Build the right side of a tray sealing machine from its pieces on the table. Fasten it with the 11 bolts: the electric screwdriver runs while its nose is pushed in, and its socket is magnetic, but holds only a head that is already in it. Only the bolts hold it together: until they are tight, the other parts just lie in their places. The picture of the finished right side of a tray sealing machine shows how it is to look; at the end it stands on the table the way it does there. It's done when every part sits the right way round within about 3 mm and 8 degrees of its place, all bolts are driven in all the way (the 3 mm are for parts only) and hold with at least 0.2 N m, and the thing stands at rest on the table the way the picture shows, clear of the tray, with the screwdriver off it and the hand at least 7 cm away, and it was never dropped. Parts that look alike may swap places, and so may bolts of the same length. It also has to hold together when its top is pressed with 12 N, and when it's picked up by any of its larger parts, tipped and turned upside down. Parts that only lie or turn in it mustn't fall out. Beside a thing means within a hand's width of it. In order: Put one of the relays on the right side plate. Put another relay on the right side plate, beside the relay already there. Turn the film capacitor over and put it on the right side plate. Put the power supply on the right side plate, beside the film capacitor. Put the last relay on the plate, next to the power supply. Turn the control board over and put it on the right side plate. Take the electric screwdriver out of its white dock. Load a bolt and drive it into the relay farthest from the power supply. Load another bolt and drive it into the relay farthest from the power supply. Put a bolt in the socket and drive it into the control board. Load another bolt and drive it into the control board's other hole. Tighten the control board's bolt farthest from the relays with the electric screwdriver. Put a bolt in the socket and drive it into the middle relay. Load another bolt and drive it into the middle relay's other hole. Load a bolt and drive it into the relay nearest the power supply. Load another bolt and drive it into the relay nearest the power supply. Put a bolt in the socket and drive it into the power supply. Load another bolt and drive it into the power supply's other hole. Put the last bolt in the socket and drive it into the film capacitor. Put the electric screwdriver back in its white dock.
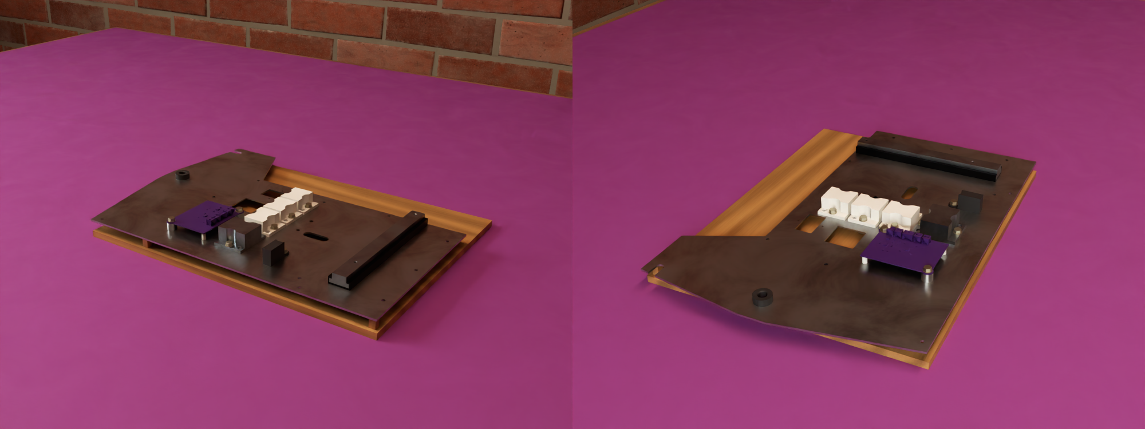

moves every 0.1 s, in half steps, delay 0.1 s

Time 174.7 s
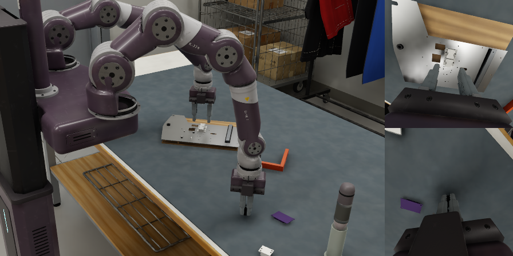C527 R542709527500600500401500516008e519585524 L512696654500600498599500483046e464595629

R497506499
R498506501
R498506501
R498506501
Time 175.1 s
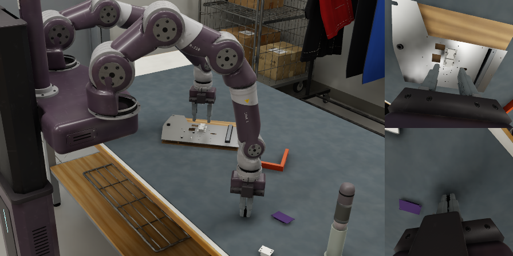C527 R542710527500600500401500515008e519586524 L512696654500600498599500483046e464595629

R500506500
R498498501
hold
hold
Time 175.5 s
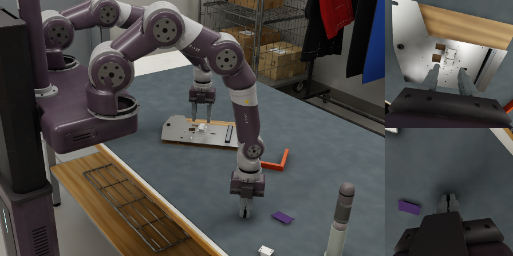C527 R542711527500600500401500515008e519587524 L512696654500600498599500483046e464595629

R499498498
hold
hold
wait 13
R498498501500500500512
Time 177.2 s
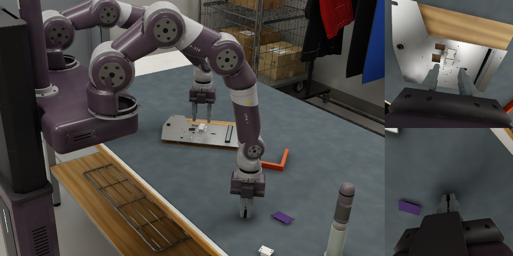C527 R543711527500600500401500515008e519587524 L512696654500600498599500483046e464595629

hold
hold
hold
hold
R497484499
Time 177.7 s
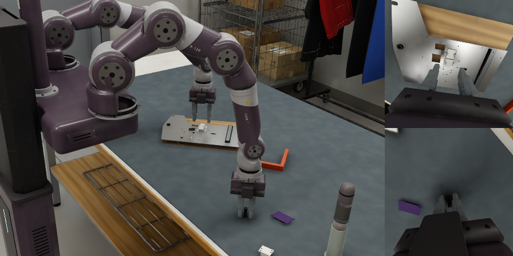C527 R543711527500600500401500515020e519587524 L512696654500600498599500483046e464595629

R497466499
R497448495
R496436491502500499508
R495450489513502499500
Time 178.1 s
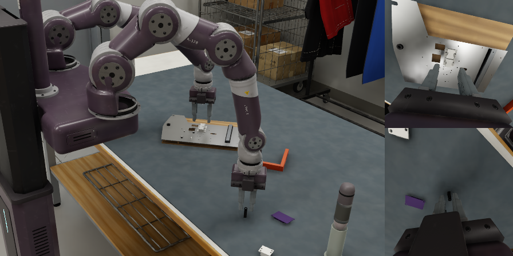C527 R542700526501600501401501515028e517577523 L512696654500600498599500483046e464595629

R496474491527502496500e468492453
R498488492537500494507
R497492493548498494500
R498492492556500492507
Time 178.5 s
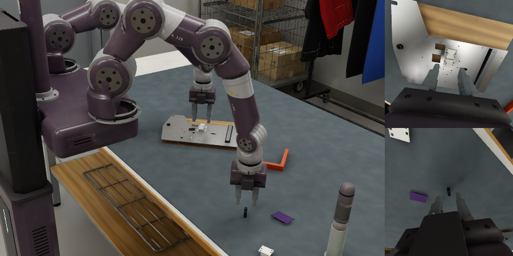C527 R542697524504598521401500516035e511577515 L512696655500600499599499483046e464596629

R499494494559500489500
R499492494557500489504
R498500492547500492500
R496510491536500492500
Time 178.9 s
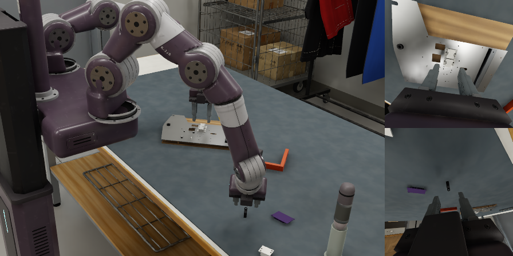C527 R542696522509581559401500516046e506587500 L512696654500600498599500483046e464595629

R494518492522502494500
R493522494510502498500
R495514498
R496504500
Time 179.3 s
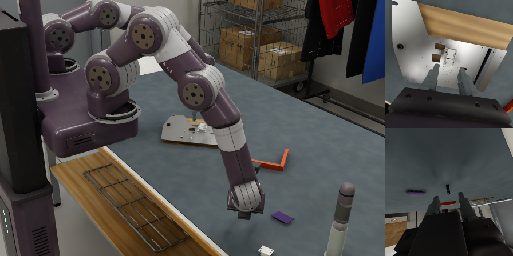C527 R541700521512571570401500516046e506598492 L512696654500600499599500483046e464595629

hold
hold
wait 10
R499502503500500500495
R502510508500498500500
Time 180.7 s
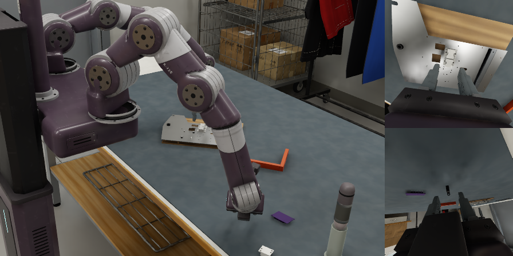C527 R541701521512571569401500516046e506598493 L512696654500600499599500483046e464596629

R504518514500498500495
R505522515
R503522516500500500495
R501518513
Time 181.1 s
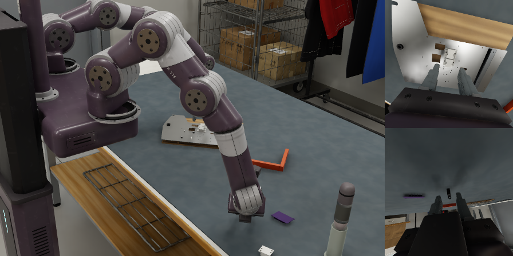C527 R542705524510571570401500515031e507603494 L512696654500600499599500483046e464595629

R500512509499500498495
R499510507
R500508504500500500495
hold
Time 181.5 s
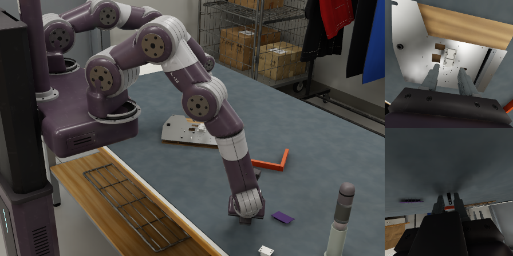C527 R543708526510571569401500515026e508605495 L512696654500600499599500483046e464595629

R496500502500500500496
hold
R497498499499500498495
hold
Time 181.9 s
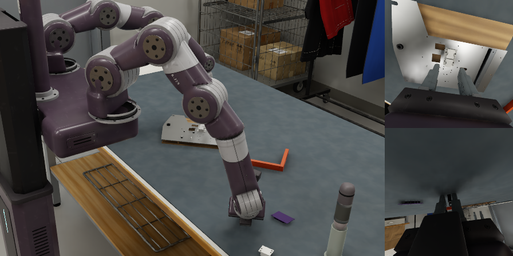C527 R543709526510571570401500515017e508606495 L512696654500600499599500483046e464595629

R498498501500500500497
hold
R498498501500500500497
hold
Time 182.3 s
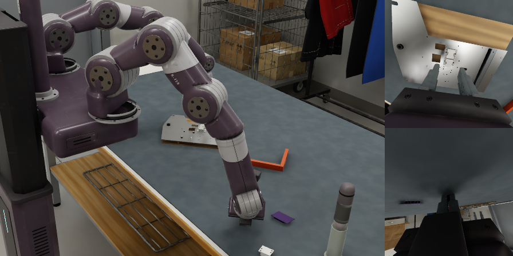C527 R543709526510571569401500515008e508606495 L512696654500600499599500483046e464596629

hold
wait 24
R498486501
R496470502
R496462502498494492500
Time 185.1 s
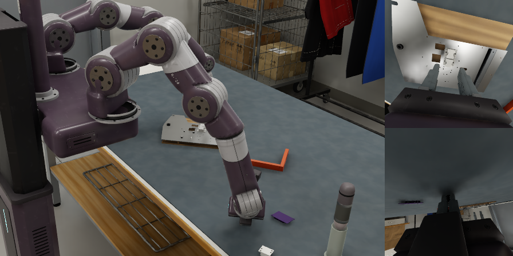C527 R543708526510571569401500515008e508605495 L512696654500600499599500483046e464595629

R498462501497486484500
R498472501496476473500
R498488501494466463500
R498498501492462459500
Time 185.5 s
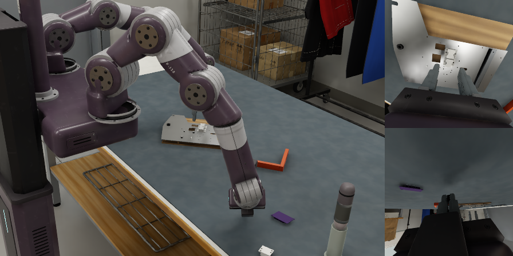C527 R543701526512571569401513504008e506598496 L512696654500600498599500483046e464596629

R498498501492460458500
R496498502491460456500e495500503
R496498502491460456500e502496499
R496498502491460456500
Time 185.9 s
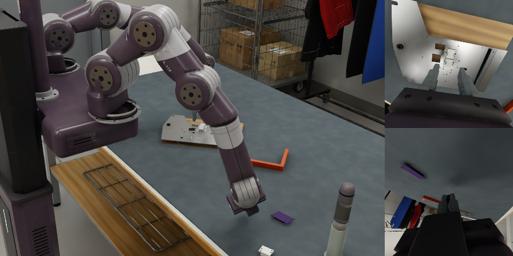C527 R543701526515571568413542474008e504598497 L512696654500600498599500483046e464595629

R498498501489460457500e500498500
R498498501489460457500
R496498502489460457500e502496499
R496498502489460457500
